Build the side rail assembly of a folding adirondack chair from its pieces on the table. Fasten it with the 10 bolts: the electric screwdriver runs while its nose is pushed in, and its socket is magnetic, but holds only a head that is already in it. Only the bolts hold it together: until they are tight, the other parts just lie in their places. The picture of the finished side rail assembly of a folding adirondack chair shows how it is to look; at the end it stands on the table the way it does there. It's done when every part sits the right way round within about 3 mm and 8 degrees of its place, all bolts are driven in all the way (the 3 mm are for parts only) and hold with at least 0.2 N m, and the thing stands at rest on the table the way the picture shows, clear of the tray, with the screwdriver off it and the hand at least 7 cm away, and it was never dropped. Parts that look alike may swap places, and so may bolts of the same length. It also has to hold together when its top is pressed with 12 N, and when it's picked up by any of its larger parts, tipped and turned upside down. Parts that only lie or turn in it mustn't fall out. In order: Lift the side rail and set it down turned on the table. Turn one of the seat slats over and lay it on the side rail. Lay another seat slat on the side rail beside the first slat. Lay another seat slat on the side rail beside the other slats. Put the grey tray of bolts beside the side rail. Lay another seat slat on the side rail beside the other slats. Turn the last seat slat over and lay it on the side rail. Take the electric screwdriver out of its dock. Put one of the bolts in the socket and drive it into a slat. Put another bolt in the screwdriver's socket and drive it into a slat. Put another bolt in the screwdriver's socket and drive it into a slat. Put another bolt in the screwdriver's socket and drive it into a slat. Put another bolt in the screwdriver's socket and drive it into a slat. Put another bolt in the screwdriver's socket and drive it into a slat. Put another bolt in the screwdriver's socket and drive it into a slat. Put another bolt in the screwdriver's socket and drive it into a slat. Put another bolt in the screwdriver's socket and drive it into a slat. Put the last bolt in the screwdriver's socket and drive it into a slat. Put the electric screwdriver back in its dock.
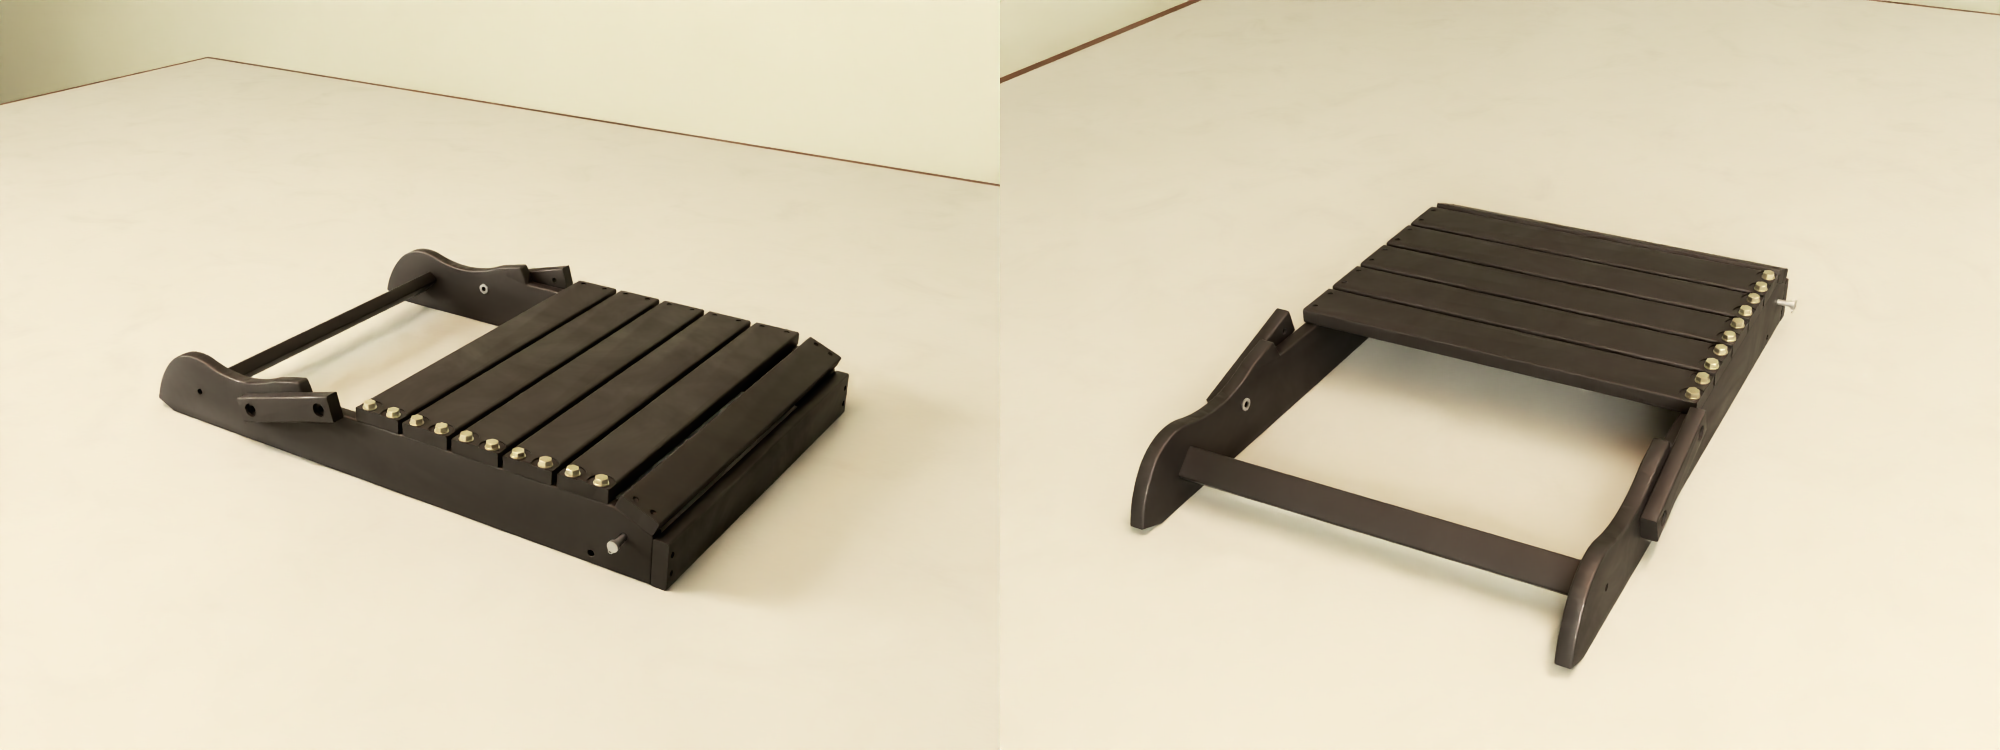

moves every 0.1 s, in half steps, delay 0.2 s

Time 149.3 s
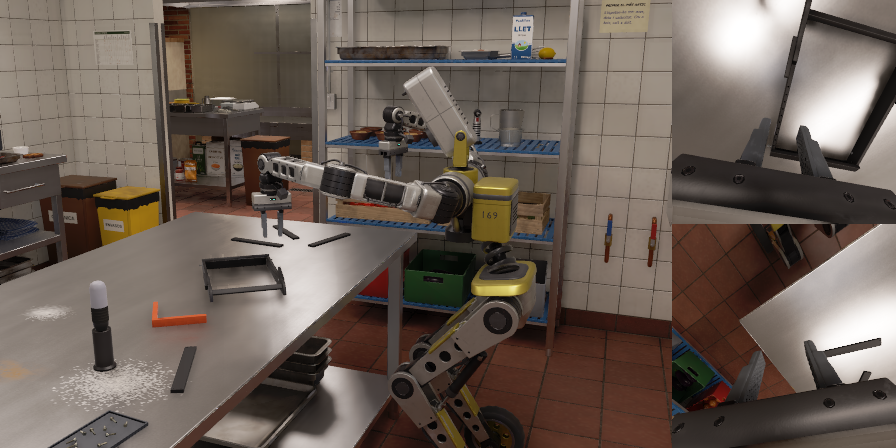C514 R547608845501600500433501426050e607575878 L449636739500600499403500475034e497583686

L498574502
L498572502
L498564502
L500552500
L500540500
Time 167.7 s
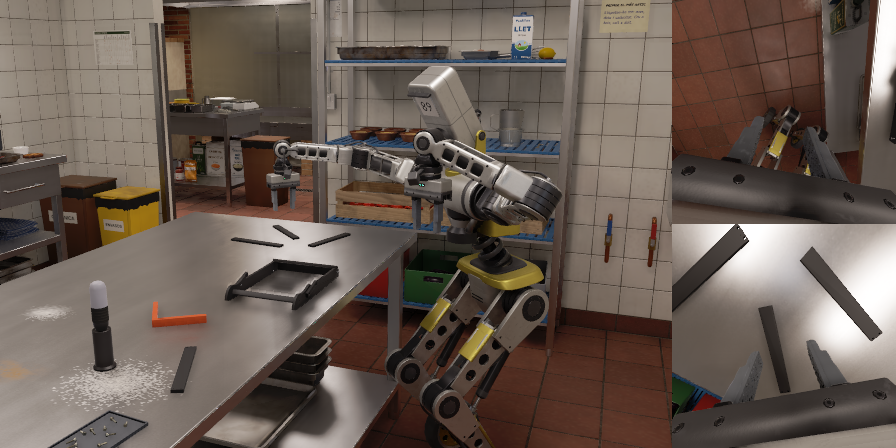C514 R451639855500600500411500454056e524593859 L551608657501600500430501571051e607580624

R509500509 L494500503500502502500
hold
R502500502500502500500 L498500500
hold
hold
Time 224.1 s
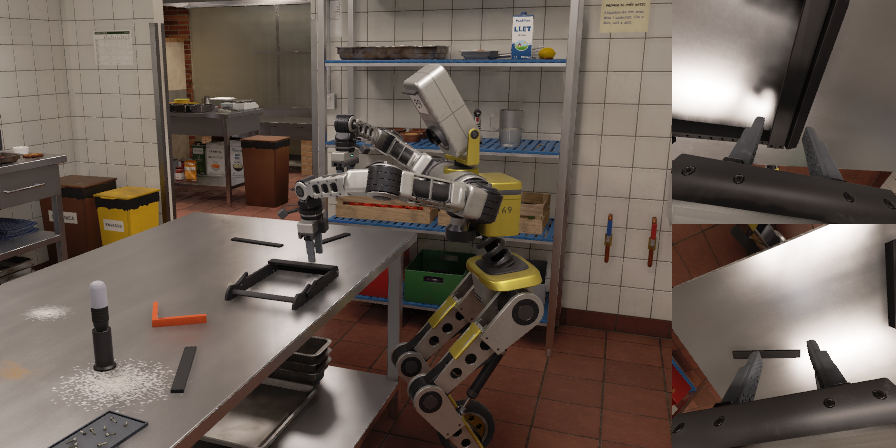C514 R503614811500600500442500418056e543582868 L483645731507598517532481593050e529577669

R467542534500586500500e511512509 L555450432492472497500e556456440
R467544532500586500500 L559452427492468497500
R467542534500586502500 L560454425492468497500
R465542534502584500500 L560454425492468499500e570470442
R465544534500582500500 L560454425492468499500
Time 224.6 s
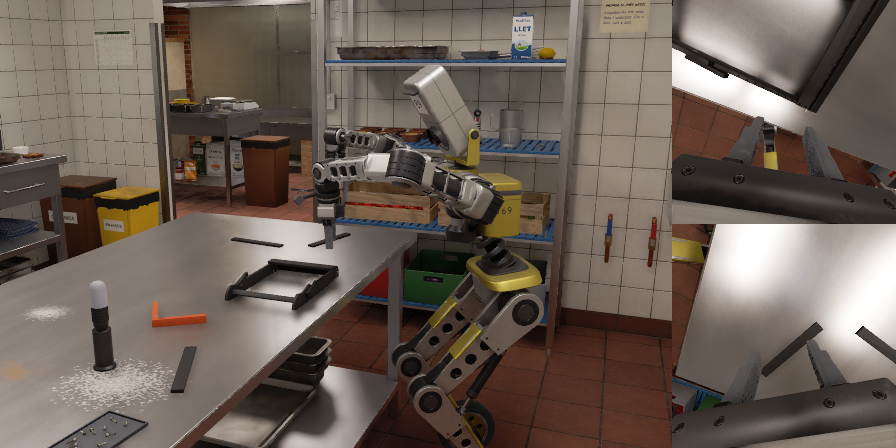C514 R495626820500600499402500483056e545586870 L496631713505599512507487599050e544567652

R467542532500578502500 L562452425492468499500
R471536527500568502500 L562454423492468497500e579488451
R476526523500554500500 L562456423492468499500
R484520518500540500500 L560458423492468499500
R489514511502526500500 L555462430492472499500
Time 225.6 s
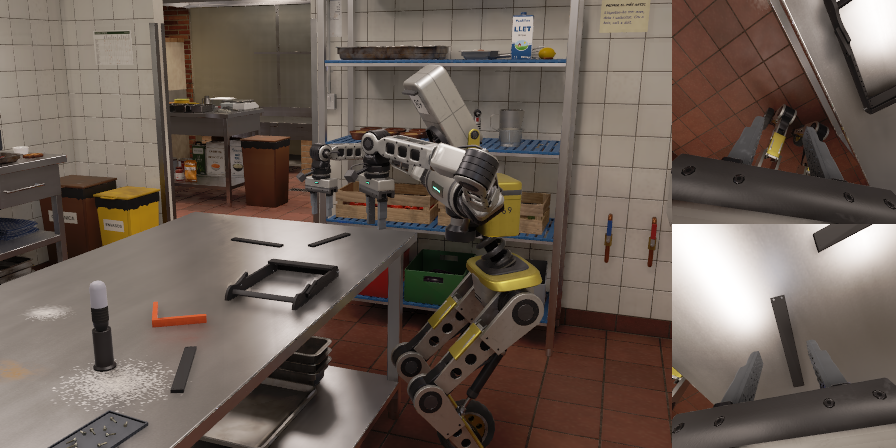C514 R484639831500600499423501564056e544589870 L524610677500600501457499590050e579567630

L502498496
hold
hold
hold
hold
hold
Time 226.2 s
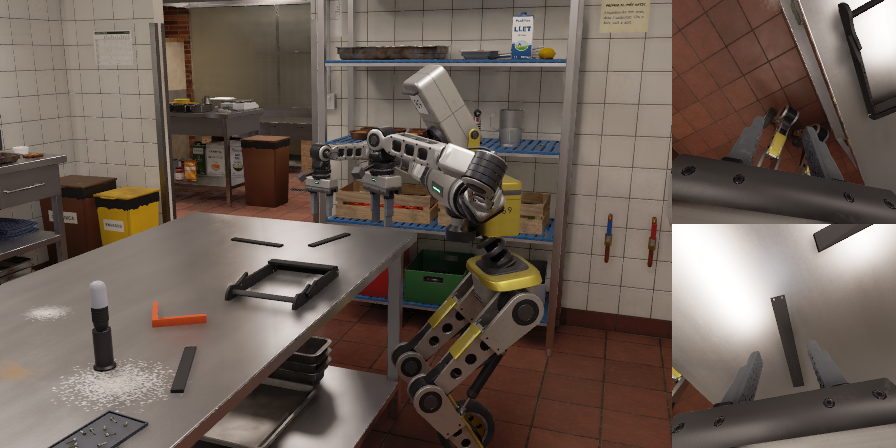C514 R484639831500600499423501564056e544589870 L526608675501600500453500588050e581567630

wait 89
R500500500500500500495
R500508502
R498518502500500502495
R500538500
R500558500500500500496e500506500
R498570500
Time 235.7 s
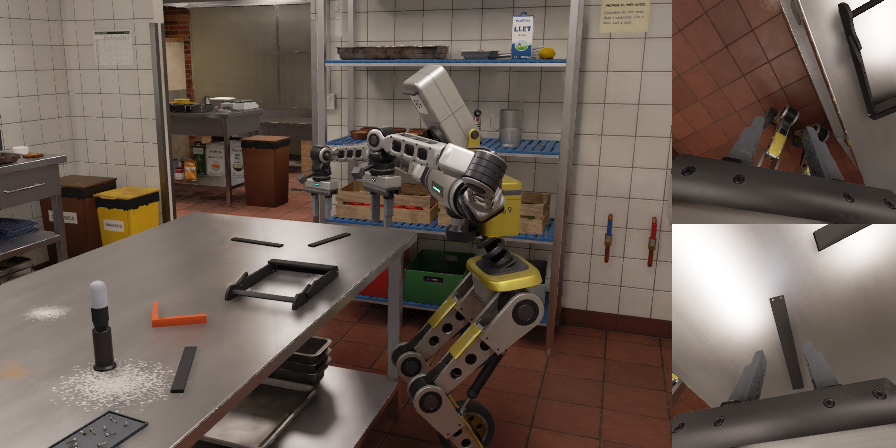C514 R484643831499600500423500564046e545590870 L526608675501600500453500588050e580567630

R494572501 L500498500
R498566500
R500554502
R502536502
R500524502
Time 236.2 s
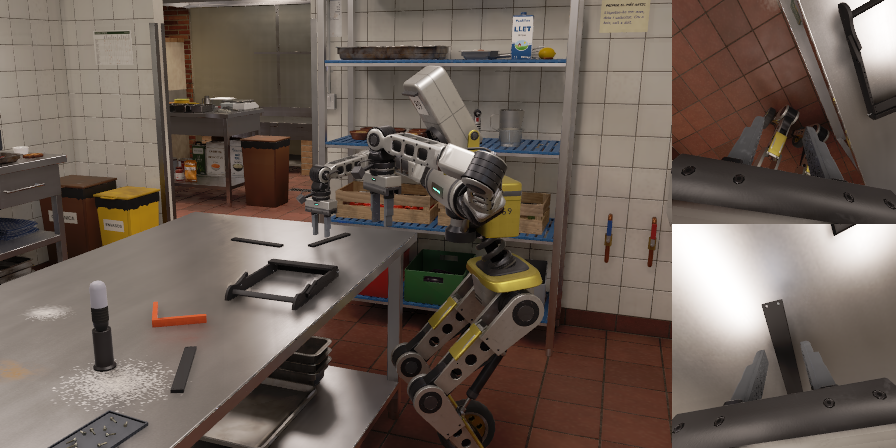C514 R483660831500600500423500564042e543593870 L526608675501600500453500588050e580568630

R500512500
R500506500
R500502500
R500502500
hold
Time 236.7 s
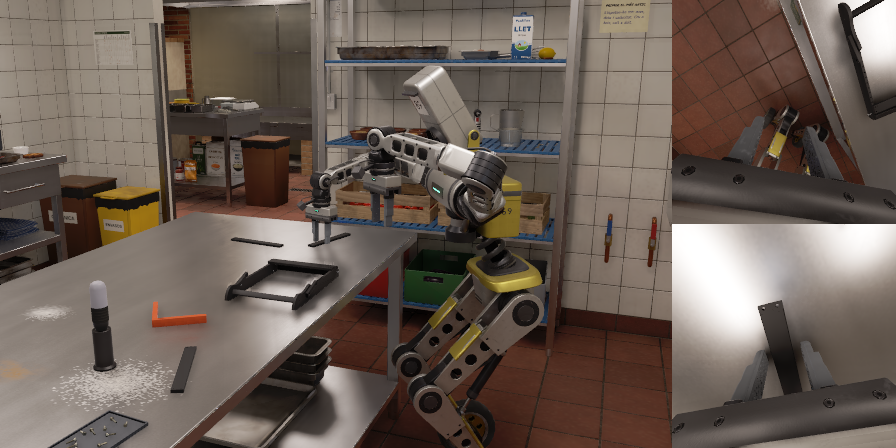C514 R484664831500600500423500564042e543594870 L526608675501600500453500588050e580568630

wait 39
R500498500
hold
R502496498
hold
hold
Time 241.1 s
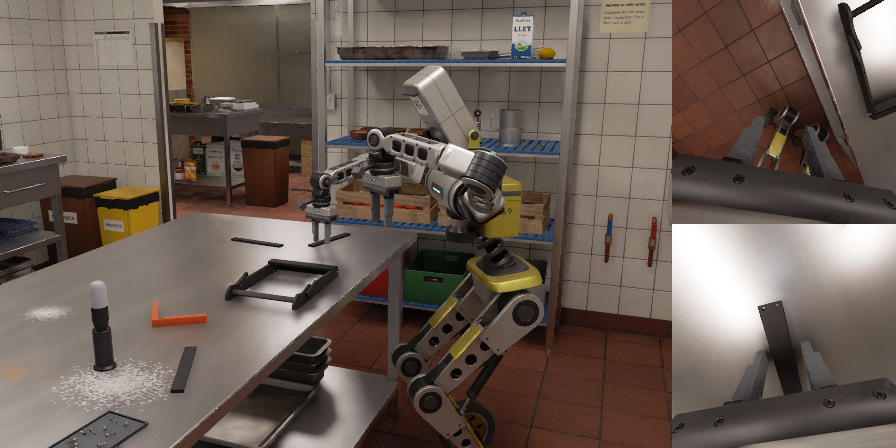C514 R484663831500600500423500564042e543594870 L526608675501600500453500588050e580568630

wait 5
R500500500500500500495
hold
R500500500500500500495
hold
R500500500500500500495
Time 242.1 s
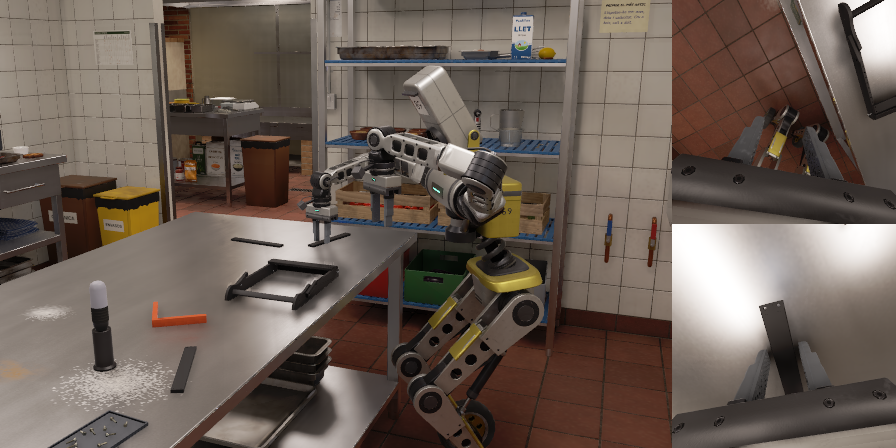C514 R484663831500600500423500564032e543594870 L526608675501600500453500588050e580568630

hold
R500500500500500500495
hold
hold
hold
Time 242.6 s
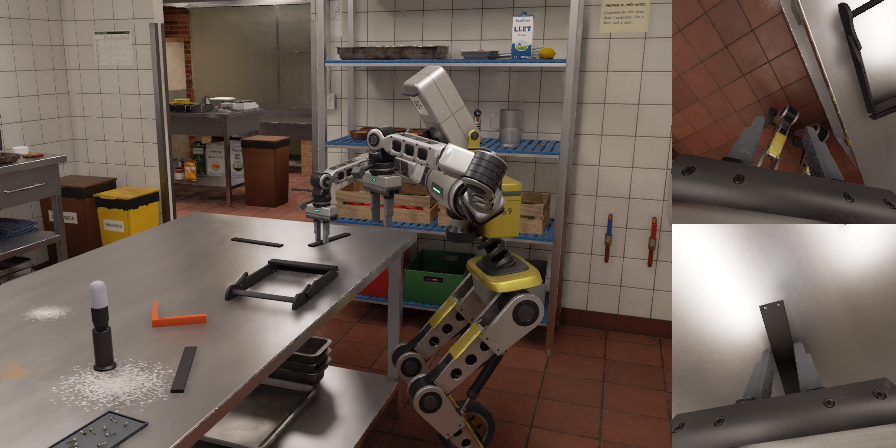C514 R484663831500600500423500564025e543594870 L526608675501600500453500588050e580568630

R500500500500500500495
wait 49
R500498500
R500492500
R500484500
R502474496502496500500
R499464490502488498500
R498456480502476496500
R497452470502464496500
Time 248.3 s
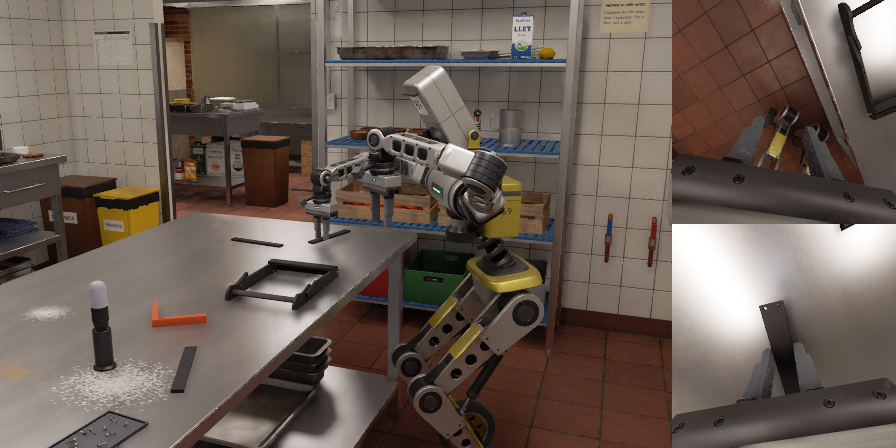C514 R484658830500600500421500561025e543593870 L526608675501600500453500588050e580568630

R497456454503448494500
R494464440503436490500e454470463
R492478428503426488500
R492488424501422486500
R494496422501420486500
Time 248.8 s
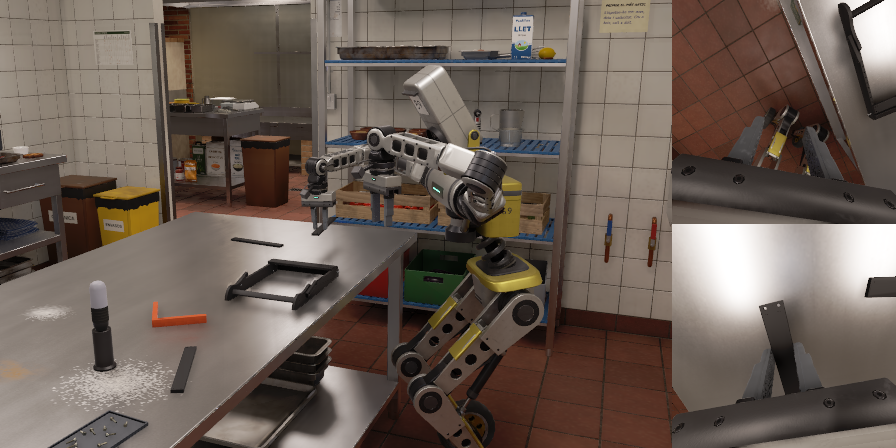C514 R482648817507600504401506515025e533587862 L526608675501600500453500588050e580567630

R494500424499422486500
R497500430497432486500
R498498442497444488500
R497498456499458492500e473492459
R497498470499470494500
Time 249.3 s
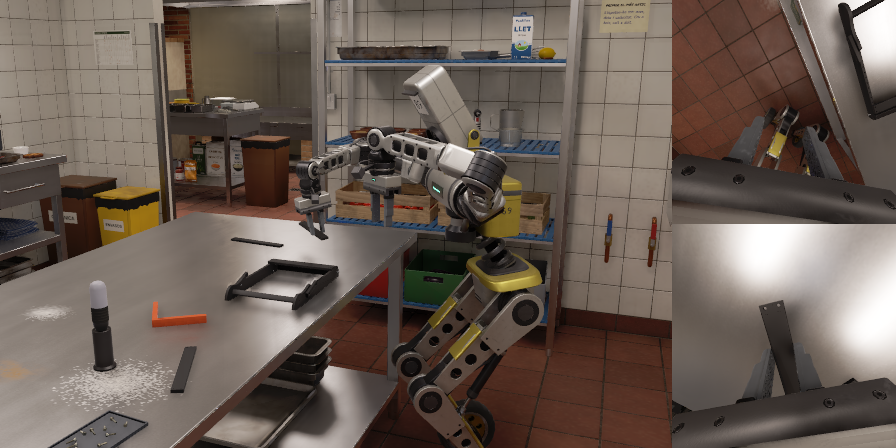C514 R481647798515598510414518452025e520586847 L526608675501600500453500588050e580567630

R498498484500484496500
R499500494500492498500
R500500498
hold
hold
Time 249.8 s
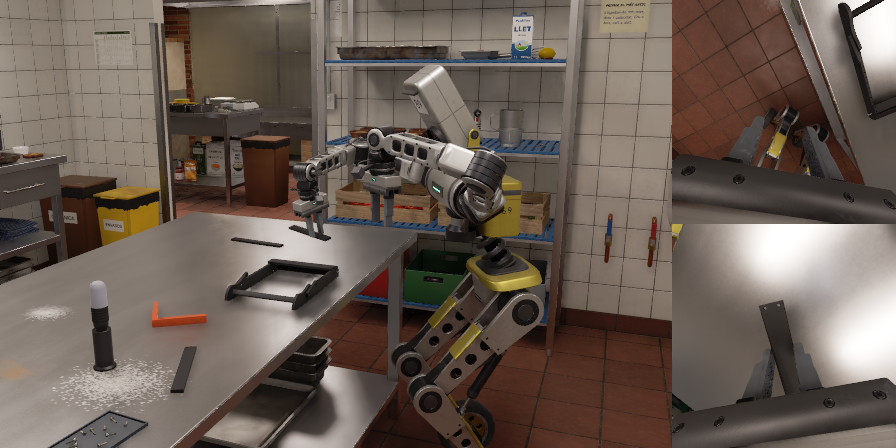C514 R481647794516598512423520439025e517585842 L526608675501600500453500588050e580567630

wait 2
B500500501
R497500494 L504500498 B500500509
R494500483500496500500 L513500489500496500500 B500500522
R490500465500492500500 L524500477500492500500 B500500537
R489498451500488500500 L531500473500488500500 B500500550
R490498447500488500500 L535500474500488500500 B500500561
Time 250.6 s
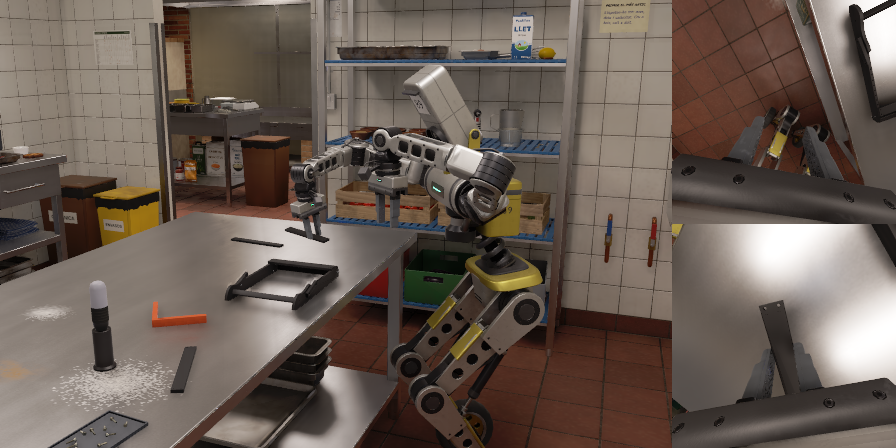C514 R477647783515598513429520433025e510585834 L533608668501600500446500584050e590569628

R493500450500488502500 L536500478500490500500 B500500569
R496500460500492502500 L531500485500490500500 B500500573
R499500472500494500500 L521500490 B500500574
R501500486 L512500495500496500500 B500500573
R500500498 L502500500 B500500568
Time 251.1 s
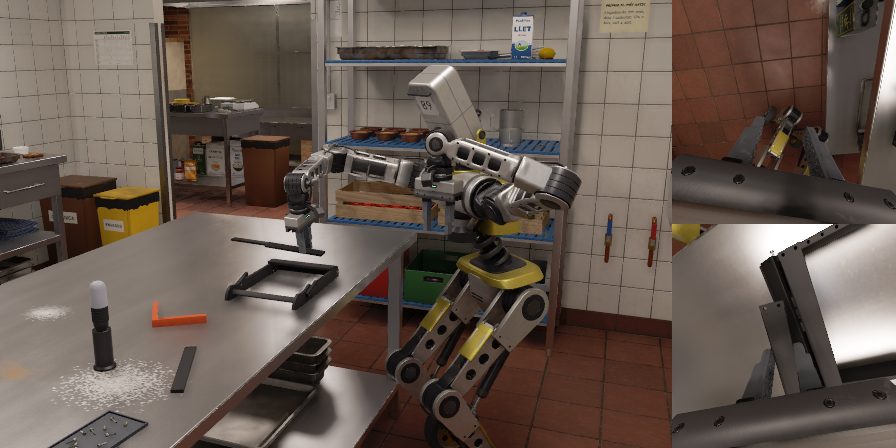C514 R474647740510598518456521413025e491585798 L565608651500600500421500561050e629577628

R499500510498502502500 L492500503498502500500 B500500559
R495500525498506502500 L481500506498506498500 B500500548
R490500537500508500500 L469500507500508498500 B500500535
R489500545500510498500 L460500506500510500500 B500500521
R487500552500512498500 L454500507500512500500
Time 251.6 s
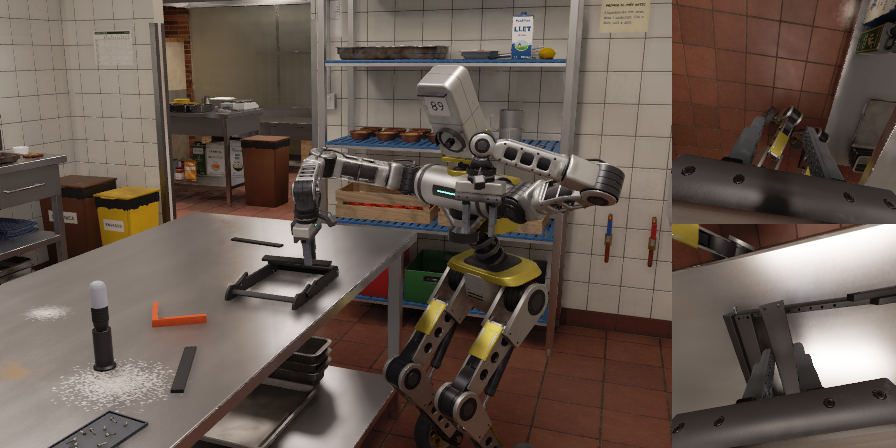C514 R478647718506598519471520406025e484585779 L583608647501600500411501546050e651574636

R487500550500512500500 L457498509500512500500e466466502
R488500539500510500500 L467498508500510500500
R494498523 L482500504
R499498508 L492502501
R500500502
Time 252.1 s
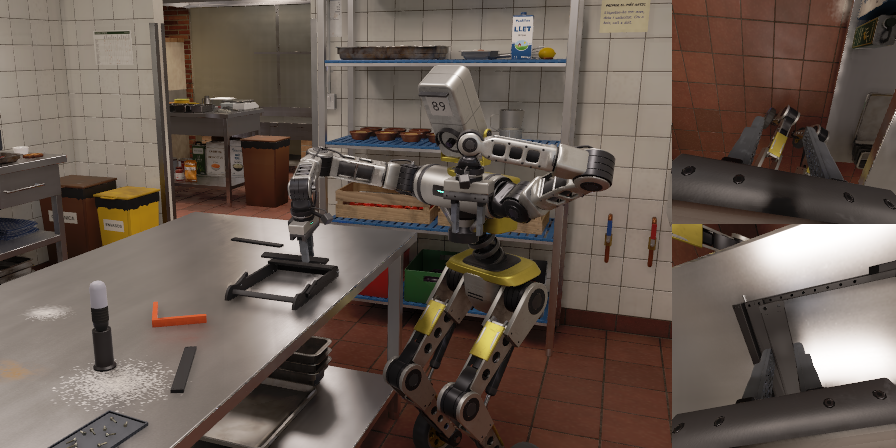C514 R476647728508598518464520409025e482586789 L575608648501600500415501552050e645567637

hold
hold
L500500500500502500500
hold
L500500500500500500500
hold
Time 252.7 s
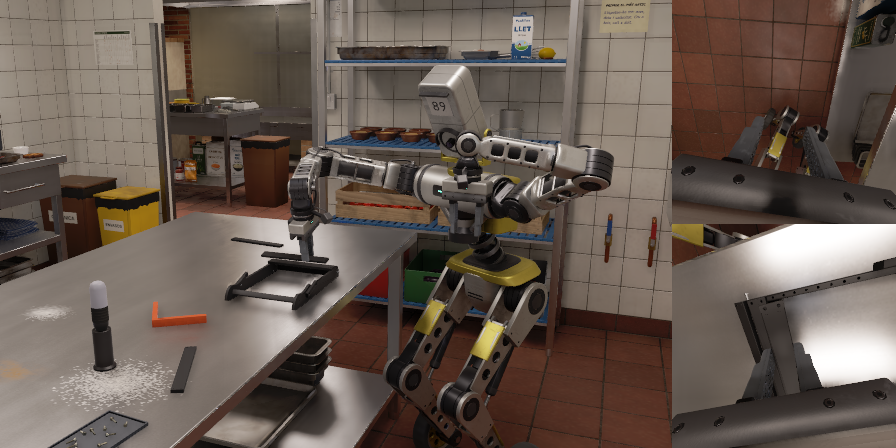C514 R476647728508598518464520409025e482586789 L575608648501600500415501553050e645567637

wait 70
R502502500
R504506500
R504512500
R506518497
R506522497
R506524497
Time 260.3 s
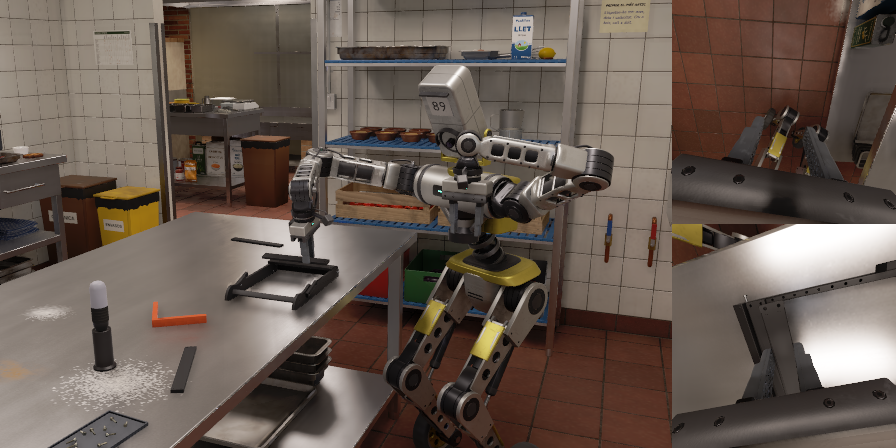C514 R477649728508598518464520409025e482587789 L575608648501600500415501553050e645567637

R504520498500502500500
R502514500
R500508500
R500506500
R500504500
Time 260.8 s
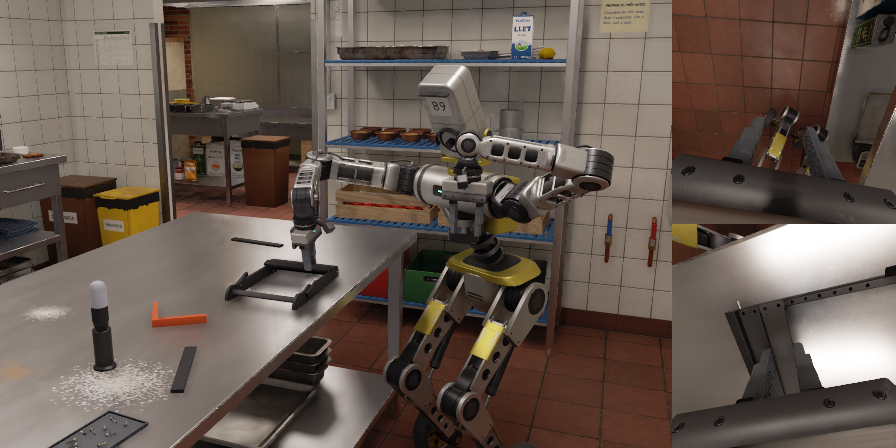C514 R478654727508598518464520409025e482589788 L575608648501600500415501553050e645567637

hold
R500502500
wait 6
R500502500500500500514
R500502500500500500508
hold
hold
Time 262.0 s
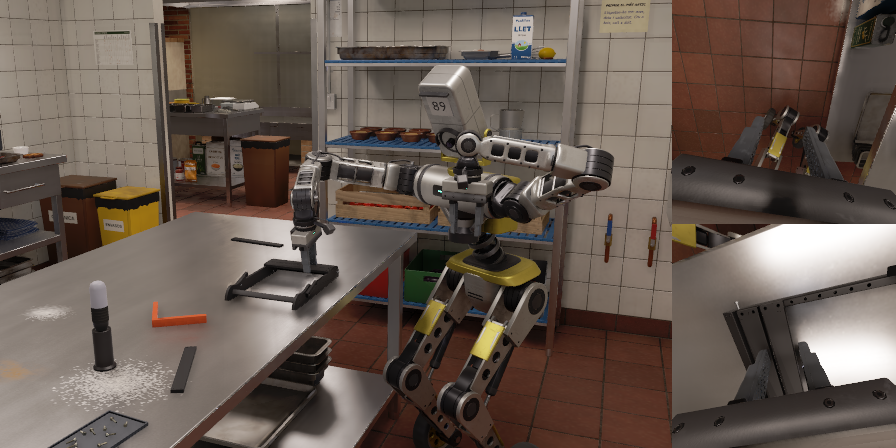C514 R477655727508598518464520409033e482589788 L575608648501600500415501553050e645567637

R500500500
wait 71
R500494500
R500486500
R498474504500502500500
R495466511500508502523
R488458523500520504500
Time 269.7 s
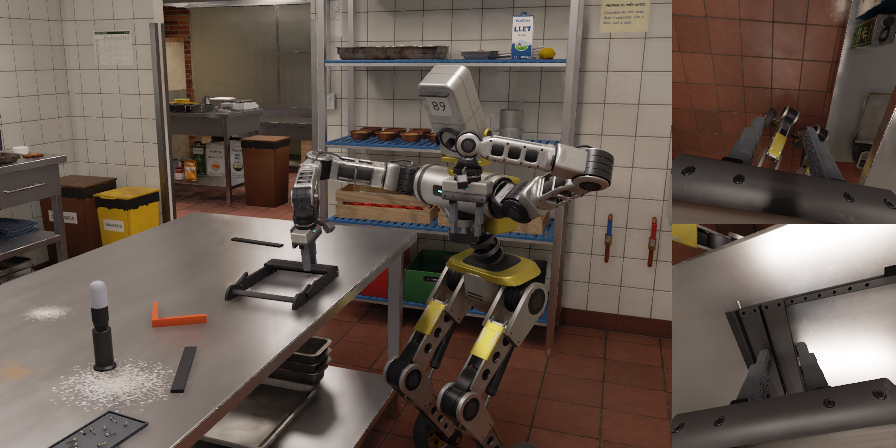C514 R477652727508598518463520409033e482588788 L575608648501600500415501553050e645567637

R482454536501532506500
R471456551501544510500
R463462564501556512500
R456474577501566514500e514490571
R455482585501574514500
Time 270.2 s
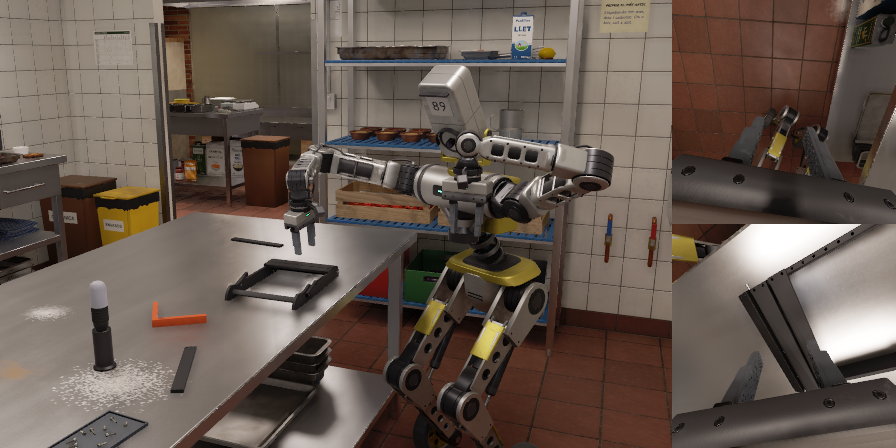C514 R471641738507598516434516426056e484584800 L575608648501600500415501553050e645567637

R455488587502576516500
R453492587502576516500
R453494589499576514500
R455494589499576514500
R455496589499578512500
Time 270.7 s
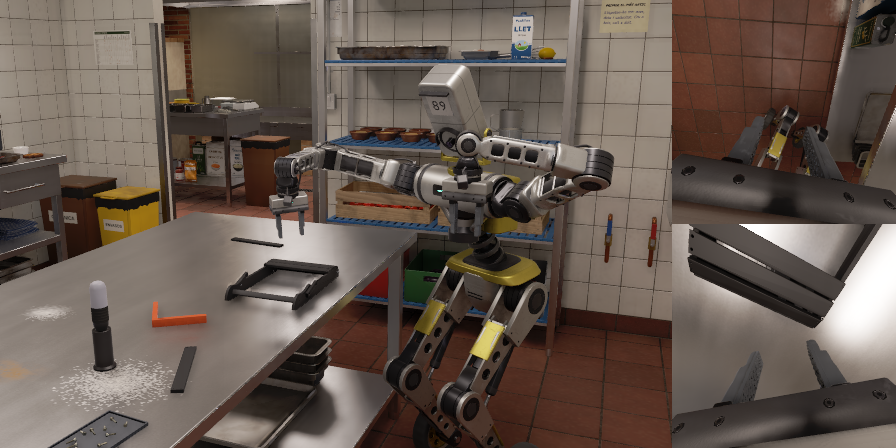C514 R459637762503599513401505486056e489586819 L575608648501600500415501553050e645567637

R453498587499578512500
R453498589499576512500
R453498589497576512500
R451500592497576512500
R449502592497576512500
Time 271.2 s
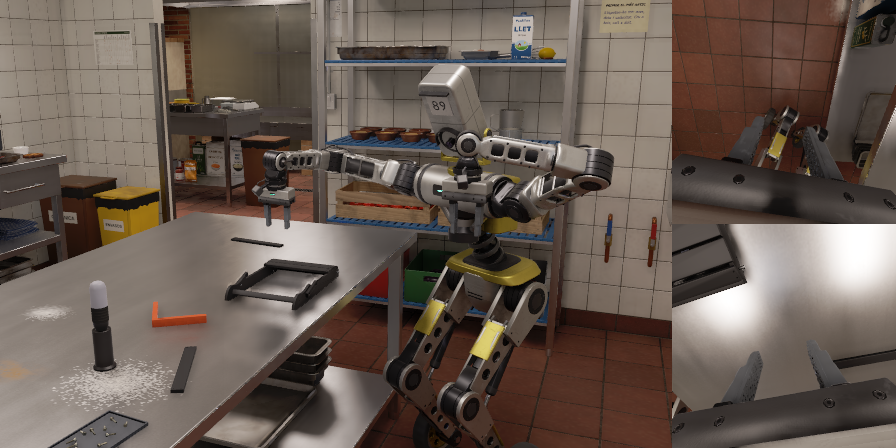C514 R447637786500600510417495555056e496592832 L575608648501600500415501553050e645567637

R449504590497578510500
R451504590495578511500
R451502590495576511500
R451502590495576511500
R453504587495576509500
